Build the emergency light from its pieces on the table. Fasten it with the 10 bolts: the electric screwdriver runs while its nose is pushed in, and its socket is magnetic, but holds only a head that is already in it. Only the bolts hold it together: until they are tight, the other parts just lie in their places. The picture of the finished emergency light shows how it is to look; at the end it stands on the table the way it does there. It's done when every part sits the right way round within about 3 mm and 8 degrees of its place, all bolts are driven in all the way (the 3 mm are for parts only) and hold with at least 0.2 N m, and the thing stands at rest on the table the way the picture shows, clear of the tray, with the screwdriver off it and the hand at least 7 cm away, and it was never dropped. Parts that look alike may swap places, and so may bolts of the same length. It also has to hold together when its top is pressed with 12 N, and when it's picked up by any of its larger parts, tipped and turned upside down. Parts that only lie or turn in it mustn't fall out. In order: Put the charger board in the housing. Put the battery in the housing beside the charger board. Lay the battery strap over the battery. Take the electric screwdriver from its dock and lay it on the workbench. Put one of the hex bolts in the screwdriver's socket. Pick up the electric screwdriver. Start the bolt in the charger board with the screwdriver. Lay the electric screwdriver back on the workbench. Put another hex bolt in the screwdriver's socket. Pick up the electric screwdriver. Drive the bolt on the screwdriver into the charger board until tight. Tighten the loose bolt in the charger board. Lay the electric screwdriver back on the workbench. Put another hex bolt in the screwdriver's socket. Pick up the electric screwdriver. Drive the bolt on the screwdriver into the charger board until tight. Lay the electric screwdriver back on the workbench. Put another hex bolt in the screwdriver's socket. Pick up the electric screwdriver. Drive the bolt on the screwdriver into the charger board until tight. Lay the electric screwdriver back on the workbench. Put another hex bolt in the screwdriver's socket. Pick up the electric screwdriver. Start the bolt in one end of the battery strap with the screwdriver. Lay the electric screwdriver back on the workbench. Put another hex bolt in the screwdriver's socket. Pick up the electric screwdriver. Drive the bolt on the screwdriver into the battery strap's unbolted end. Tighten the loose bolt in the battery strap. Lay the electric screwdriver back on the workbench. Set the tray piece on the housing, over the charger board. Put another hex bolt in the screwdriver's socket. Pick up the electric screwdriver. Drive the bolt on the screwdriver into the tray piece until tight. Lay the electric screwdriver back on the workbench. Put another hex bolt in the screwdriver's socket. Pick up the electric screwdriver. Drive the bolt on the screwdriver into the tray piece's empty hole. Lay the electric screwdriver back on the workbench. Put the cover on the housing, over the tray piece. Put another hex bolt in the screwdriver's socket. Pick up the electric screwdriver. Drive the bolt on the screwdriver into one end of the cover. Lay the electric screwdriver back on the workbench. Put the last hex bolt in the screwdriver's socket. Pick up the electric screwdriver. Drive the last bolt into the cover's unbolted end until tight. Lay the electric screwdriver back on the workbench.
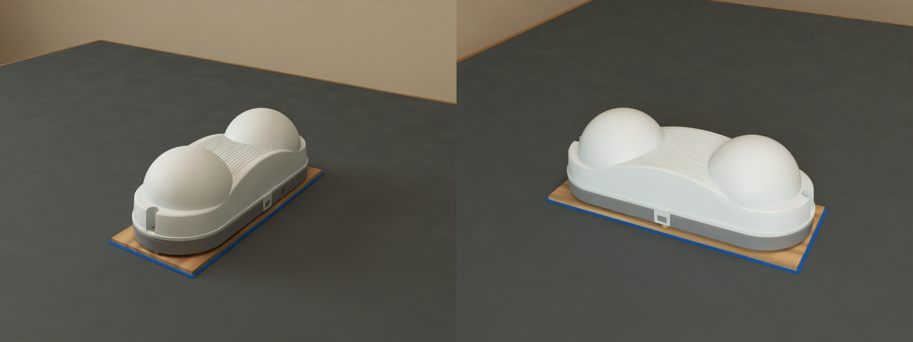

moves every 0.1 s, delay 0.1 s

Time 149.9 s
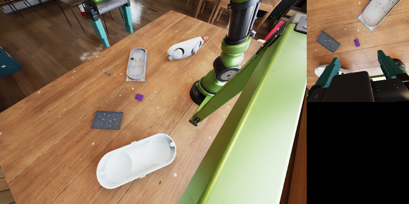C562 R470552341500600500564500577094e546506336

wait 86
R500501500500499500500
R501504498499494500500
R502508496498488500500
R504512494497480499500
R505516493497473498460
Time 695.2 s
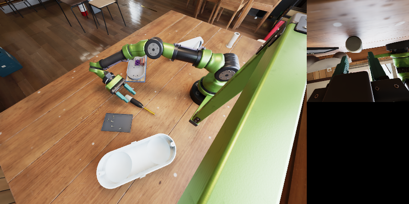C562 R470621321573547451556500583050e501567350

hold
hold
hold
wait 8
R502502499
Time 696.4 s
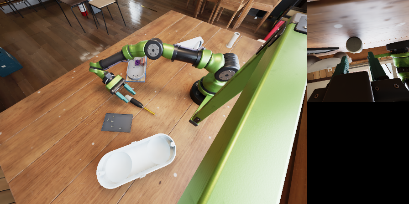C562 R470621321573547451556500583050e501568350

R505504497
R508508495
R512512493
R513513492
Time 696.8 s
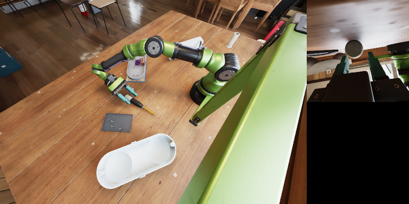C562 R472624320573547451556500583050e501566351

R511510493
R509508495
R506505497
R503502498
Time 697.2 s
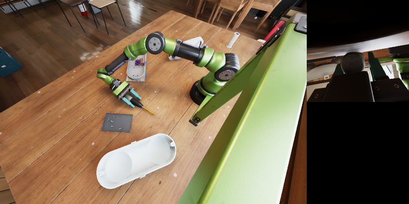C562 R477628317573547451556500583050e502563352

hold
hold
R500500500500500500460
R500500500500500500460
R500500500500500500460
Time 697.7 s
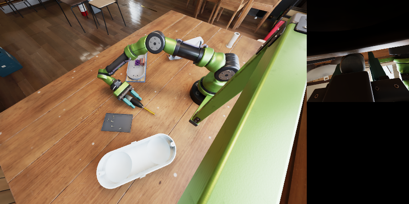C562 R478629316573547451556500583050e502562352

R500500500500500500460
R500500500500500500466
hold
hold
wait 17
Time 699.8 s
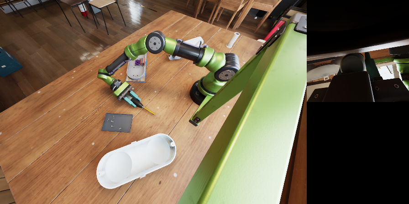C562 R478629316573547451556500583034e502562352

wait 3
R500497500
R501493500
R500486500500499500500
R500480502500499501500
R501476507499498504500
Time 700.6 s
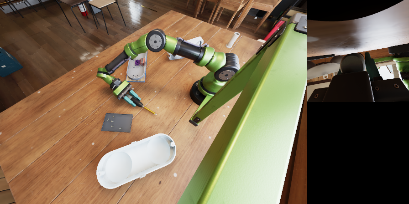C562 R478626317573547451555500583034e503560352

R502474513499496506500e510476510
R503473521500494510500
R503473530500492515500
R504475535500490518500
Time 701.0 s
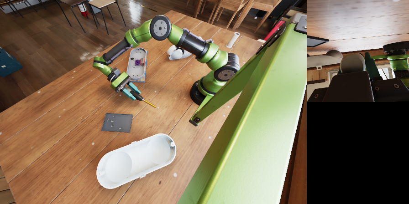C562 R479615322571555455550506586034e508549355

R505476538500488519500
R505477540499488520500
R504478541499488521500
R504481541500488521500
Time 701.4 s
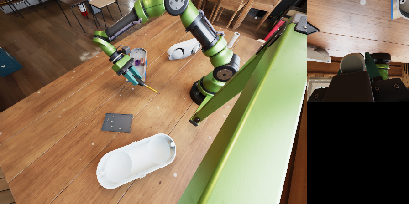C562 R481604339558574466531519593034e520532361

R504483540500488520500
R503485539500488520500
R502487540500489520500
R502488540499489520500
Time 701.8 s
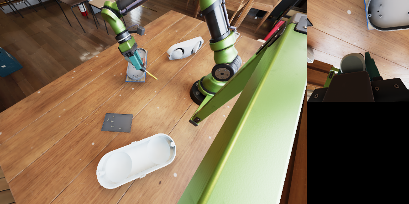C562 R482596357536590474506525597034e535520364

R503489540499488521500
R502489539500488521500
R502490539500489520500
R502491538500488520500
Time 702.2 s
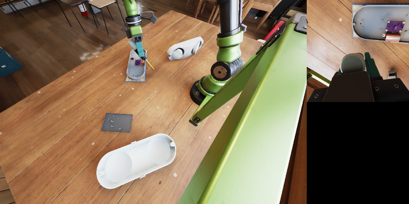C562 R483592375509597478480524595034e549513366

R502494538500488521500e527497511
R502495538500489521500
R504497537499489520500
R503499532500490517500
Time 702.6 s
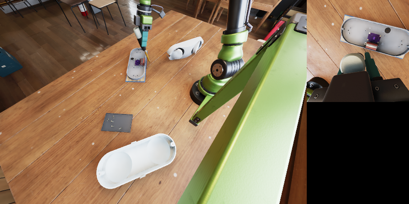C562 R484589392482596477458513590034e560511370

R502501527500492515500
R502502519500494511500
R502502512500496507500
R500501506
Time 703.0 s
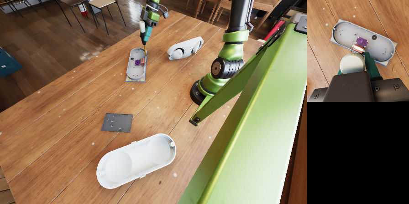C562 R486589404464589474445502583034e567515377

R500500503500499501500
hold
hold
hold
